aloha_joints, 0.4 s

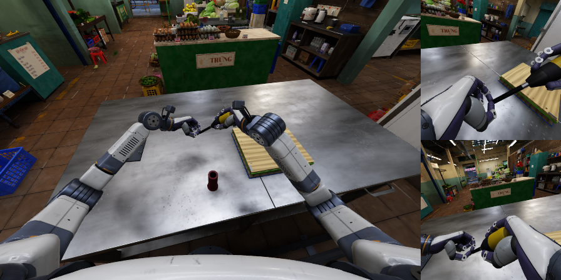R joints 33 25 -33 124 23 -73 78, 557 -32 227, 26 69 -67, 96 -23 14, 27, tips 16 24 124, 24 65 125, 6 66 125, -10 43 56, -22 42 51. L joints 41 32 -38 92 75 -58 32, 588 51 129, -24 -70 -67, -96 29 5, 0, tips 18 -40 107, 19 -53 108, 6 -44 65, -10 -42 57, -22 -41 52. Torso joints 647. Base. Head 0 48. Camera 129 0 597, 67 0 -74, 0 -100 0
[0.710, 0.552, -0.667, 1.612, 1.317, -1.004, 0.559, 0.00, 0.018, -0.040, 0.107, 0.019, -0.053, 0.108, 0.006, -0.044, 0.065, -0.010, -0.042, 0.057, -0.022, -0.041, 0.052, 0.584, 0.433, -0.576, 2.162, 0.406, -1.273, 1.367, 0.28, 0.016, 0.024, 0.124, 0.024, 0.065, 0.125, 0.006, 0.066, 0.125, -0.010, 0.043, 0.056, -0.022, 0.042, 0.051, 0.647, 0.000, 0.000, 0.000, 0.001, 0.837]

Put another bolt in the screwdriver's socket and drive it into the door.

[0.708, 0.552, -0.669, 1.623, 1.310, -1.003, 0.570, 0.01, 0.019, -0.043, 0.104, 0.020, -0.049, 0.105, 0.006, -0.044, 0.065, -0.011, -0.042, 0.058, -0.021, -0.041, 0.052, 0.585, 0.431, -0.579, 2.161, 0.405, -1.273, 1.368, 0.12, 0.019, 0.053, 0.114, 0.022, 0.052, 0.122, 0.006, 0.054, 0.120, -0.010, 0.044, 0.056, -0.021, 0.041, 0.052, 0.647, 0.000, 0.000, 0.000, 0.000, 0.837]
